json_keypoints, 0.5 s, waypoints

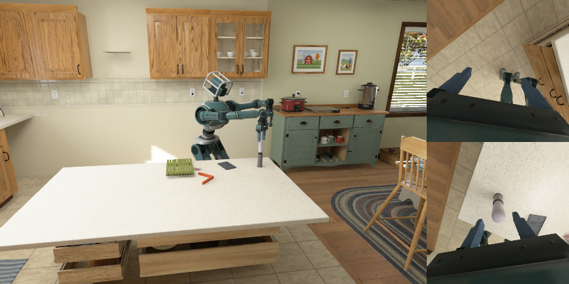R 600 -187 991, 0 -1 -100, -7 -100 1, 62. L 428 311 1009, -1 0 -100, 1 -100 0, 110. Base. Camera 1484 -2037 1568, -57 77 -29, 81 59 0
{"right": {"points": [599.6, -186.6, 1110.9, 602.7, -146.2, 990.7, 597.1, -228.2, 991.1]}, "left": {"points": [428.4, 310.9, 1128.7, 428.1, 246.2, 1008.5, 427.3, 376.2, 1008.8]}, "base": [0.0, 0.0, 0.000]}

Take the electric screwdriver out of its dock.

{"right": {"points": [599.3, -187.6, 1033.4, 602.4, -147.3, 913.2, 596.8, -229.2, 913.6]}, "left": {"points": [428.8, 310.7, 1128.7, 428.4, 246.0, 1008.6, 427.7, 376.0, 1008.9]}, "base": [-0.1, 0.0, 0.000]}
